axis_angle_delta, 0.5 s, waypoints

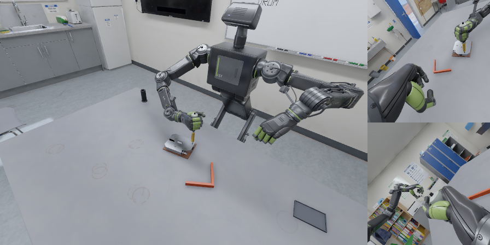R 411 85 216, -63 76 13, 77 61 16, 0, tips 37 65 103, 20 34 73, 5 33 72, -9 30 67, -21 29 64. L 410 352 243, -7 -12 -99, -87 50 0, 11, tips 18 -29 107, 18 -65 108, 6 -43 74, -10 -41 66, -21 -39 60. Base. Camera 993 422 714, -60 -50 -63, -65 76 2

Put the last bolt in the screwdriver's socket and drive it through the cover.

right position: 0.0 0.0 0.0; rotation: -0.79 -0.61 0.01 0.3; thumb: -0.3 0.9 -0.6; index: 0.1 0.7 -2.1; middle: -0.1 0.9 -1.7; ring: 0.0 1.3 -1.7; little: -0.2 1.0 -1.5
left position: -0.9 2.6 0.4; rotation: 0.86 -0.50 -0.02 6.6; gripper: 1.1; thumb: 0.0 0.0 0.0; middle: 0.0 0.0 0.0; little: 0.0 0.0 0.0
base: 0.0 0.0 0.0
